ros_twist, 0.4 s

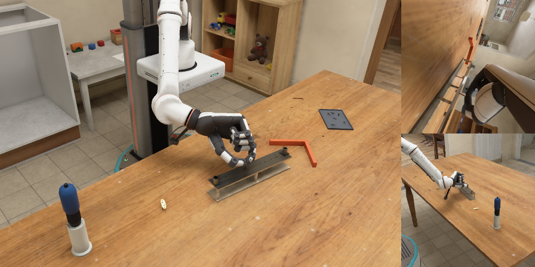R 730 -305 79, 91 -16 -39, 17 98 1, 0, tips 25 57 155, 27 74 157, 10 64 89, -14 60 80, -31 59 73. Base. Camera 1223 -973 717, -60 58 -55, 69 73 1

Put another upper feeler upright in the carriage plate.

twist: {linear: {x: 0.002, y: 0.002, z: -0.003}, angular: {x: 0.00, y: 0.00, z: 0.00}}
gripper: {position: 0.000}
thumb: {thumb_x: 0.000, thumb_y: 0.000, thumb_z: 0.000}
index: {index_x: 0.000, index_y: 0.000, index_z: 0.000}
middle: {middle_x: 0.000, middle_y: 0.000, middle_z: 0.000}
ring: {ring_x: 0.000, ring_y: 0.000, ring_z: 0.000}
little: {little_x: -0.001, little_y: 0.003, little_z: -0.003}
cmd_vel: {linear: {x: 0.000, y: 0.000}, angular: {z: 0.000}}
